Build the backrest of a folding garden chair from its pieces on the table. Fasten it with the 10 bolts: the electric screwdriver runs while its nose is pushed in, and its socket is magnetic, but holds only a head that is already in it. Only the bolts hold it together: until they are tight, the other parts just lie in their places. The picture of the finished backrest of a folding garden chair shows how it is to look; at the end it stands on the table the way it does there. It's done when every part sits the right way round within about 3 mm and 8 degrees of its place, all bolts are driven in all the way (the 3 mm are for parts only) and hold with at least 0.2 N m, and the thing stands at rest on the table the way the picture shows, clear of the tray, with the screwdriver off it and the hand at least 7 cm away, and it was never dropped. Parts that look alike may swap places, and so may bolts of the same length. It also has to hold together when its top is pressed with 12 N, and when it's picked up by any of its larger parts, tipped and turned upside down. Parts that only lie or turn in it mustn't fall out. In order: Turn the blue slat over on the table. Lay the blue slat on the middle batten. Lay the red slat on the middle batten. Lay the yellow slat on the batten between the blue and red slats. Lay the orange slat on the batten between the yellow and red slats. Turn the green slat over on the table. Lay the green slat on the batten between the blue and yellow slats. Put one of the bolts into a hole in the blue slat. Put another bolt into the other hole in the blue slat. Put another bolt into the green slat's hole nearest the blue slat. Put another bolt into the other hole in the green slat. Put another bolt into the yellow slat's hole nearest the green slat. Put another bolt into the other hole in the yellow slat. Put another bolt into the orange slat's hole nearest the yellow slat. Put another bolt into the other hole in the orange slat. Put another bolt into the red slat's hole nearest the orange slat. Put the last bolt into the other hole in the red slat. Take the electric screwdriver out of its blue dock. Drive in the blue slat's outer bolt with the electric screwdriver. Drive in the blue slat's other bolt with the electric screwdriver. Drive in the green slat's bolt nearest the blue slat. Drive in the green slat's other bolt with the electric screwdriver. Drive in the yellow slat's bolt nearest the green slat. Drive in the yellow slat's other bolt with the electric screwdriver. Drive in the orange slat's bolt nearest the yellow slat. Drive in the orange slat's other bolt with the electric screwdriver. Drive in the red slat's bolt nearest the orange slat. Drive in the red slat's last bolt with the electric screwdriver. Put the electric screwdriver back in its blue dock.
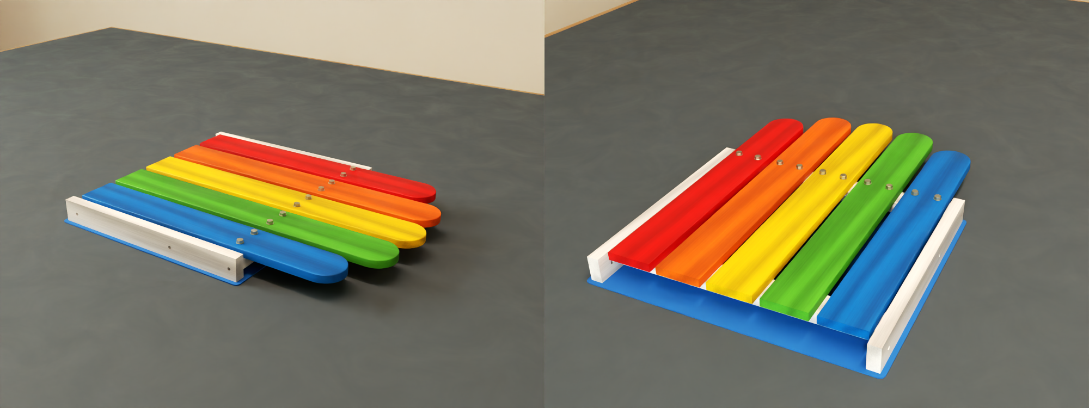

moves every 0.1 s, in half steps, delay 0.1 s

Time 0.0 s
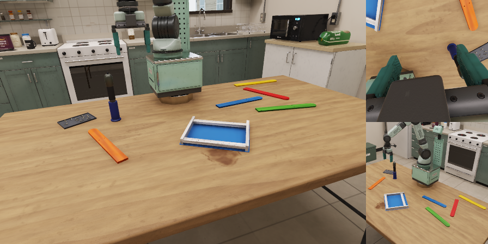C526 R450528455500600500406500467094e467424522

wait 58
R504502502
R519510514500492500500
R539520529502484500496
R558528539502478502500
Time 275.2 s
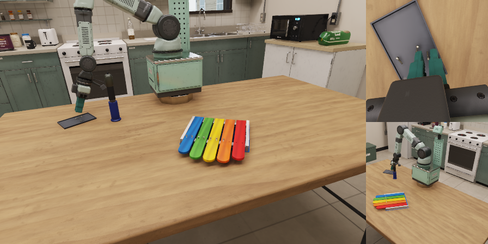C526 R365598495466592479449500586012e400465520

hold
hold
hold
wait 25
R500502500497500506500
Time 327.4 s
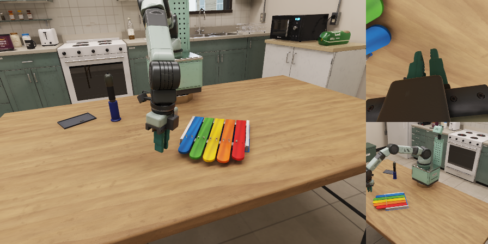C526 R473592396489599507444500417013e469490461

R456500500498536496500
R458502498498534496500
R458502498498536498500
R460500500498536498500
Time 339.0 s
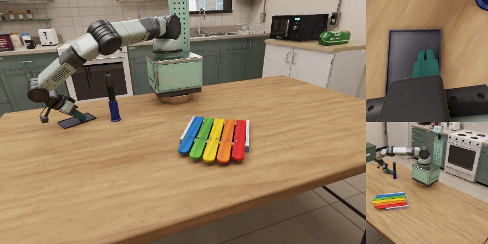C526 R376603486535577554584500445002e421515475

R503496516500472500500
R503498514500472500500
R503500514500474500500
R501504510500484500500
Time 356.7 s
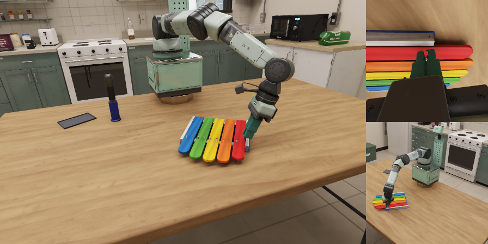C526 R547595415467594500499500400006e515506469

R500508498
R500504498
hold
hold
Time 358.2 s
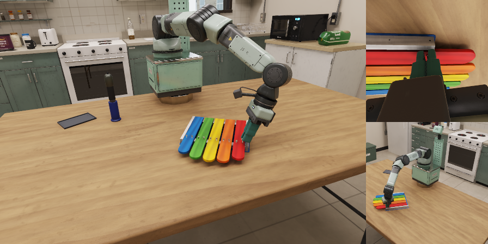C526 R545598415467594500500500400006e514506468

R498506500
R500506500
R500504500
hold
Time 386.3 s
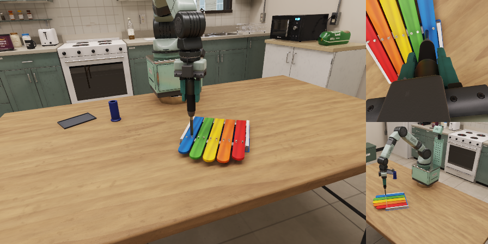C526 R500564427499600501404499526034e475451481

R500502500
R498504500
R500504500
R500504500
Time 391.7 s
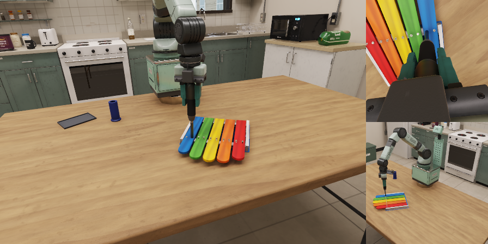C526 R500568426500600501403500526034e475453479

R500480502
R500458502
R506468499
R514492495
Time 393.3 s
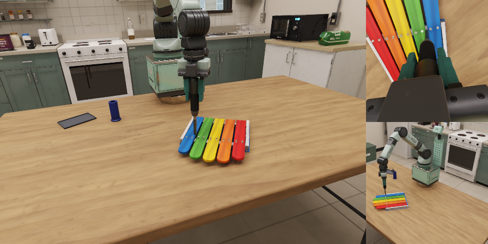C526 R503563425500600500404499526034e477451481

hold
hold
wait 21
R502500500
R504500500
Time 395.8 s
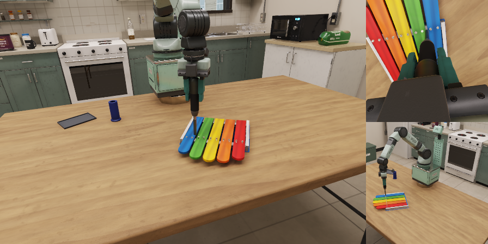C526 R503563425500600500404499526034e477451481

R506500497
R508500497
R510500497
R510502497
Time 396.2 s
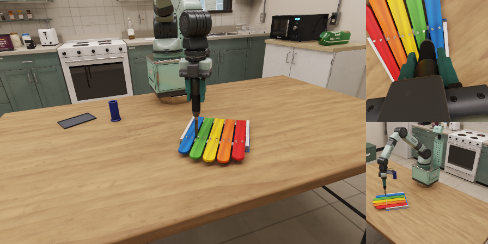C526 R505564425500600500404499526034e478452480

R508502499
hold
R502500500
R502502500
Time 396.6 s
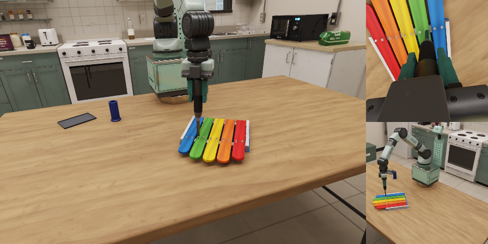C526 R506564425500600500404499526034e478452480

R502504498
R502504498
R500504500
R500508502
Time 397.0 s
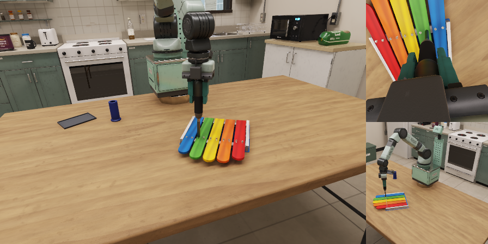C526 R506565424499600501404499526034e479453479

R500510502
R500508500
R500508498
hold
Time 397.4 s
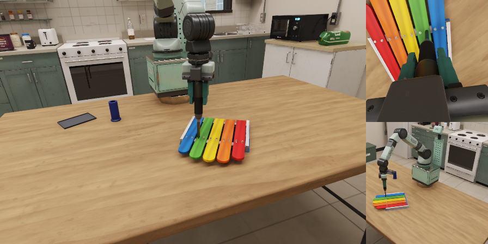C526 R506566424499600501404499526034e479454479

hold
hold
hold
hold
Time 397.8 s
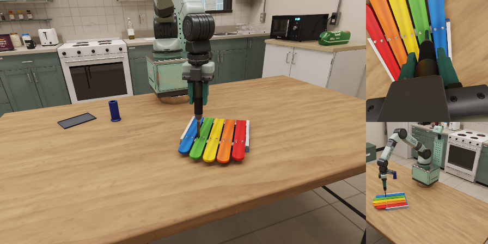C526 R506566424499600501404499526034e479454479

R500508500
R500512502
R500514500
hold
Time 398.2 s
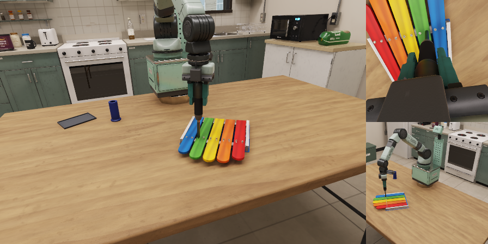C526 R506567424499600501404499526034e479454479

R500512500
hold
R500512500
hold
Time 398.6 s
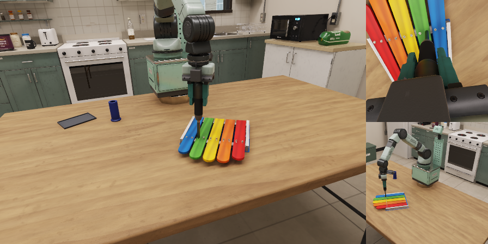C526 R506567424499600501404499526034e479454479

hold
hold
hold
hold
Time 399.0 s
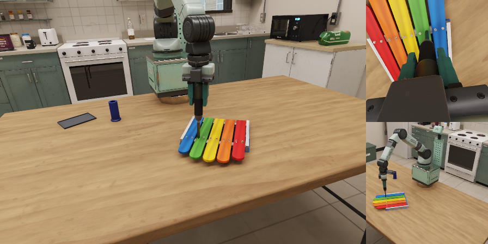C526 R506567424499600501404499526034e479454478

hold
hold
hold
R500510502
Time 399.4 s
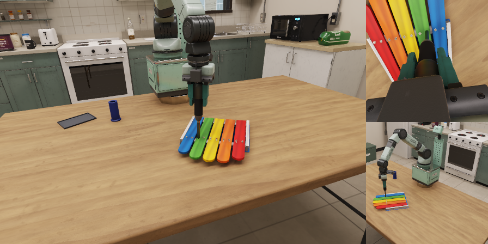C526 R506567424499600501404499526034e479454478

hold
R500510500
hold
hold
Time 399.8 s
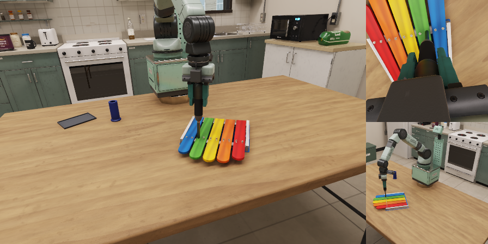C526 R506567424499600501404499526034e479454478

hold
hold
hold
hold
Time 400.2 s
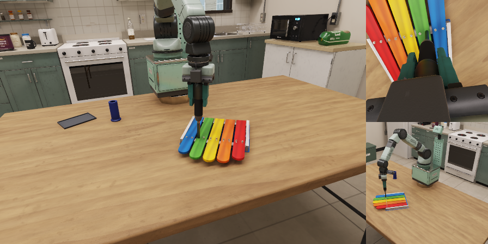C526 R506567424499600501404499526034e479454478

R500510500
hold
hold
hold
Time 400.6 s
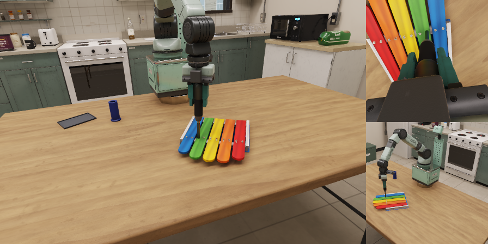C526 R506568424499600501404499526034e479454478

hold
hold
hold
R498510500
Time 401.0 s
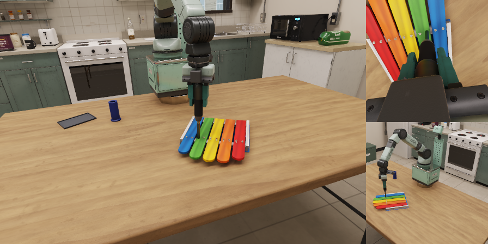C526 R506568424499600501404499526034e479455478

hold
hold
R500508500
hold
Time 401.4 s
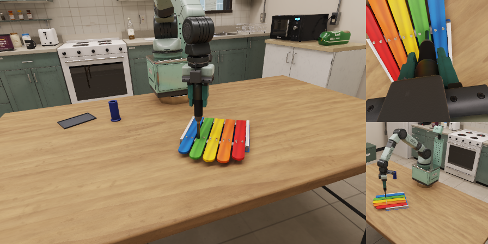C526 R506568424499600501403499525034e479455478

hold
hold
hold
hold
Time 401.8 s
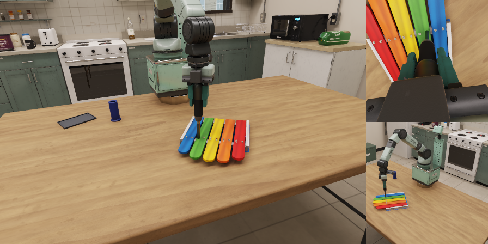C526 R506568424499600501403499526034e479455478

R500506500
R500482500
R500458500
R506468497
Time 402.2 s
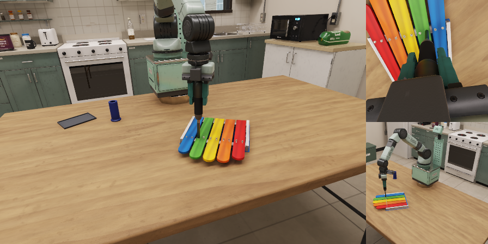C526 R506564425500600501404499526034e479452480

R510490495
R510504497
R508504497
R506500499
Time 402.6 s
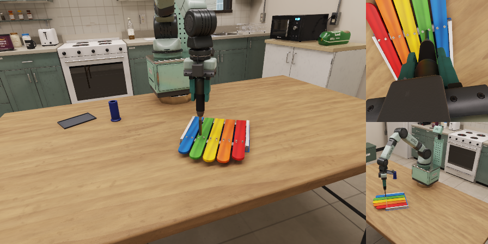C526 R508563424500600501404499526034e480453480

hold
hold
hold
hold
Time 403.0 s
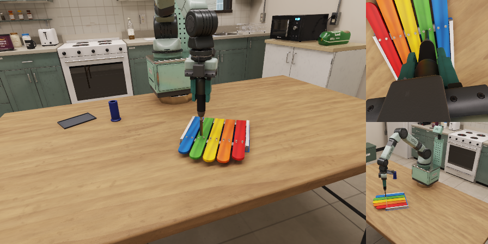C526 R508563424500600500404499526034e480453480

hold
R502500500
R506500499
R508500499
R508500497
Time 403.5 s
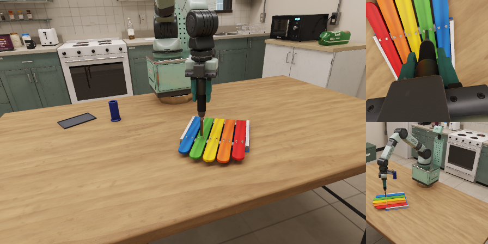C526 R509563424500600500404499526034e481453480

R506502497
R506502497
R504502500
R502502500
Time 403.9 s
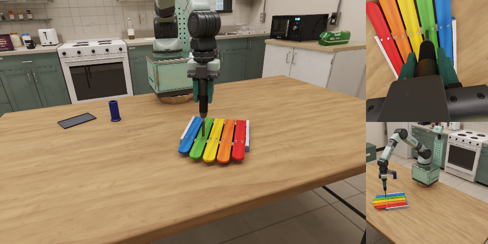C526 R511564423500600500404499526034e481454479

R502502500
R502502500
R500502500
R500504500
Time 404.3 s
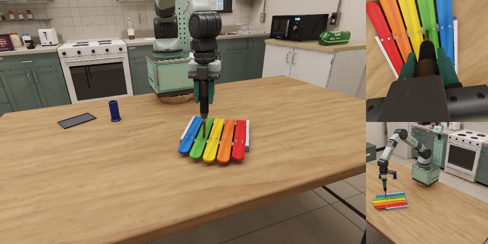C526 R511565423499600501404499526034e482454479

R500508500
R500510500e493506495
R500510500
hold
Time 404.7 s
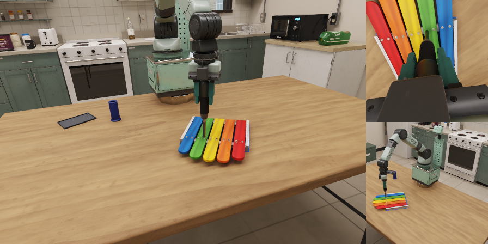C526 R511566423500600501404499526034e481455478

R500506500
hold
hold
hold
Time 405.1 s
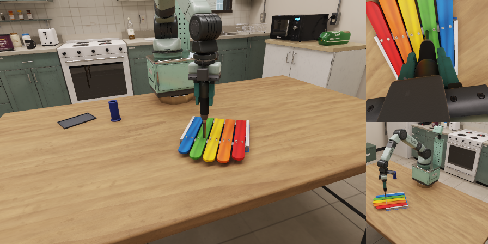C526 R511566423499600501404499526034e481455478

hold
R500506502
R498510502
R498512502
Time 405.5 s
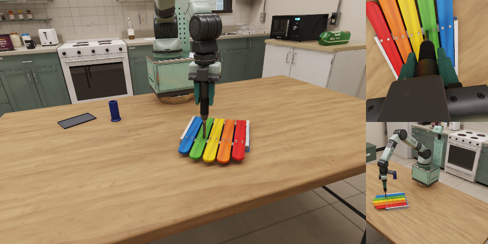C526 R511566423499600501404499526034e481455478

R498512502
hold
R500510502
hold
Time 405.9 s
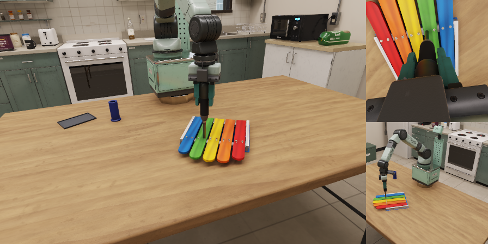C526 R511567423500600500404499526034e481455478

hold
hold
hold
R498510502
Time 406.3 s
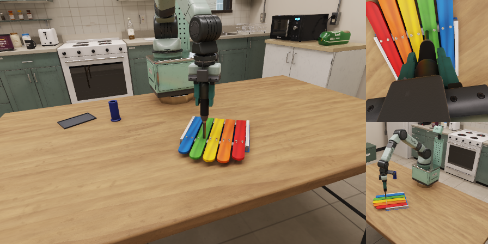C526 R511567423499600500404499526034e481455478

hold
hold
hold
hold
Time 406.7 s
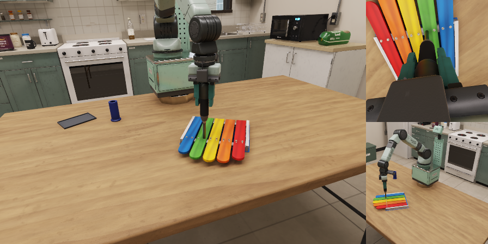C526 R511567423500600500404500526034e481455478

hold
R500510500
hold
hold
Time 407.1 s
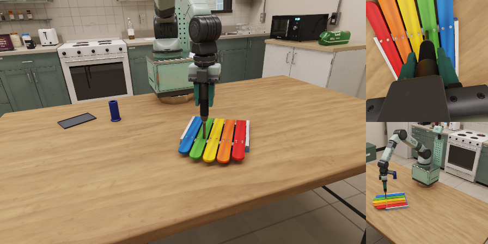C526 R511567423499600501404499526034e481456477

hold
hold
R498508500
hold
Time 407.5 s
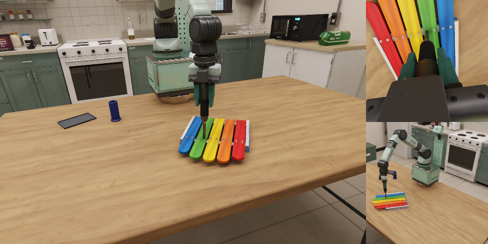C526 R511567423499600501404499526034e481456477

R498510500
hold
hold
R500510502
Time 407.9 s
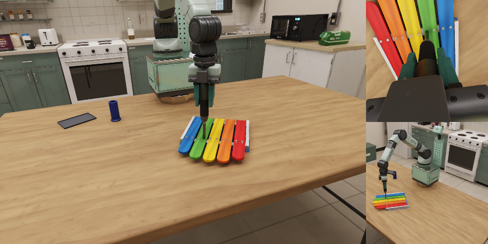C526 R511568423500600501404499526034e481456477

hold
hold
R498510502
hold
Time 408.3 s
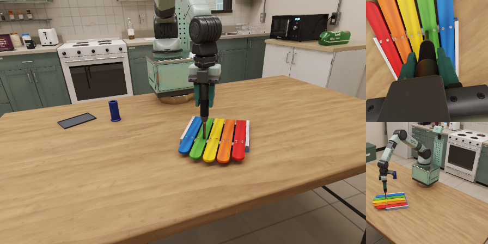C526 R511568423499600501404499526034e481456477

hold
hold
hold
hold
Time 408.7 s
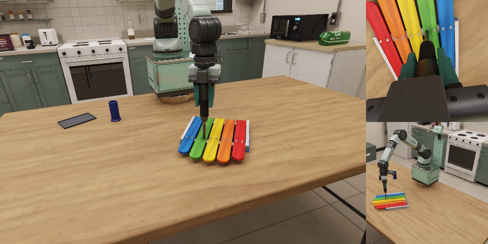C526 R511568423499600500403499525034e481456477

R500510500
hold
hold
hold
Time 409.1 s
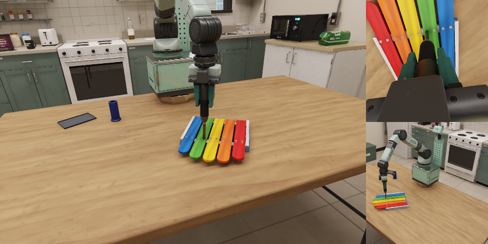C526 R511568423499600501404499526034e481456477

hold
hold
R498494502
R496468504
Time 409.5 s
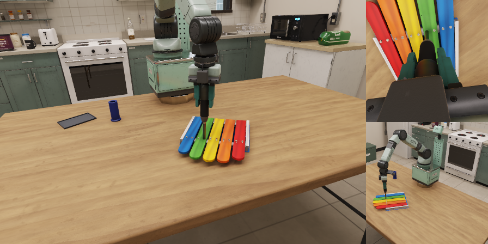C526 R511568423499600501404499526034e481455478

R502464502
R512478495
R516498495
R514504495
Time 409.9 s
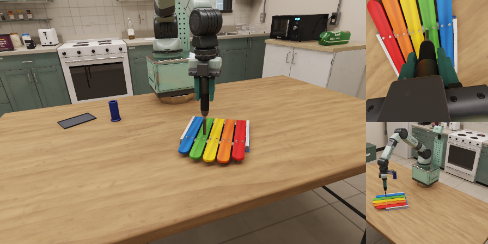C526 R512563423500600501404499526034e482454479

R510502495
hold
R502498500
hold
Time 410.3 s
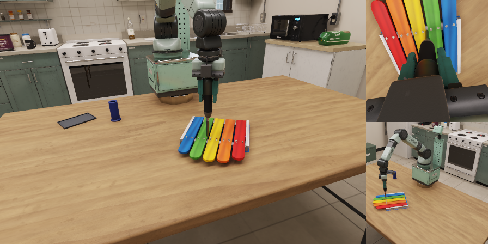C526 R514563422500600501404499526034e483455478

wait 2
R502498500
R504498500
R506500497
R508500497
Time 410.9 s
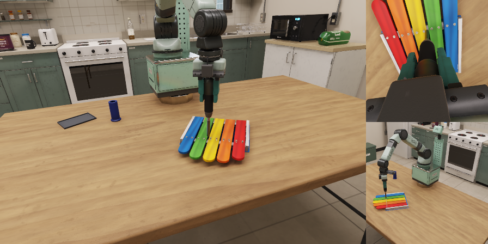C526 R515563422500600500404499526034e483455478

R508500499
R508500499
R506500497
R504502500
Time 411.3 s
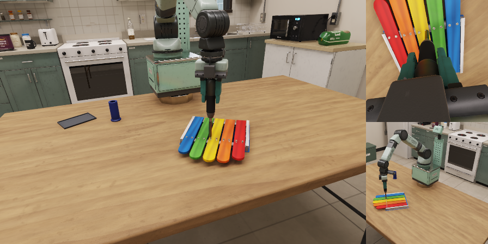C526 R516564422499600501404499526034e484456478

hold
R500502500
R500504500
R500504500
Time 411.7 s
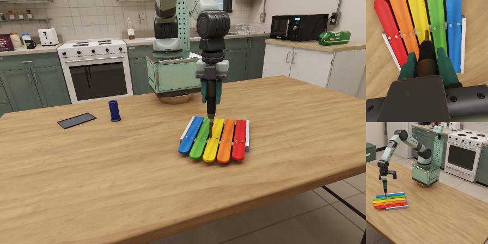C526 R517565422500600500404499526034e484456478

R500504500
R500506500
R500506500
R500508500
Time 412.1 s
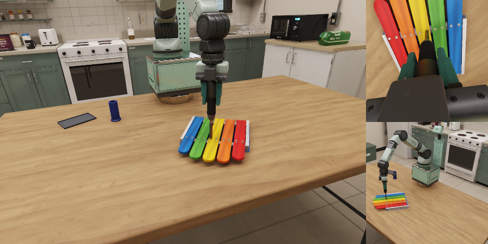C526 R517566422500600500404500526034e484457477

hold
hold
hold
hold
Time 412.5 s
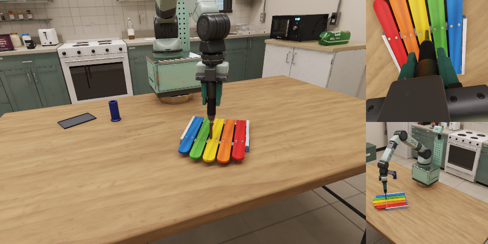C526 R517566422500600501404499526034e485457477

hold
R500506502
R500510502
R500512502
